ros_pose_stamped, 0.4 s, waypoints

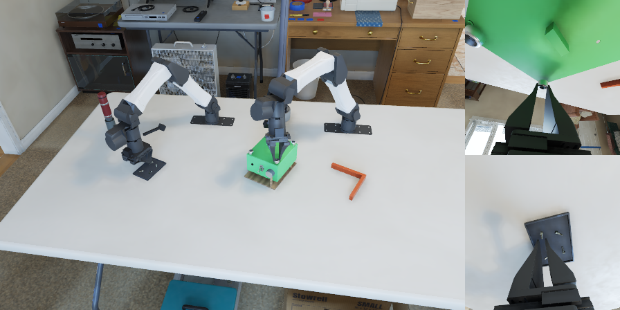R 393 -483 27, 0 0 -100, 41 91 0, 11. L 435 24 122, 49 11 -86, -24 97 -1, 17. Camera 1448 96 979, -75 -17 -64, -18 98 -5
right_pose: {position: {x: 0.3931, y: -0.4833, z: 0.0266}, orientation: {x: -0.210, y: -0.978, z: 0.001, w: 0.001}}
right_gripper: {position: 0.0111}
left_pose: {position: {x: 0.4349, y: 0.0245, z: 0.1220}, orientation: {x: -0.117, y: 0.958, z: 0.026, w: 0.260}}
left_gripper: {position: 0.0172}

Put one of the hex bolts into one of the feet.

right_pose: {position: {x: 0.3944, y: -0.4824, z: 0.0158}, orientation: {x: -0.240, y: -0.971, z: 0.002, w: -0.003}}
left_pose: {position: {x: 0.4359, y: 0.0240, z: 0.1222}, orientation: {x: -0.132, y: 0.956, z: 0.024, w: 0.262}}
left_gripper: {position: 0.0161}
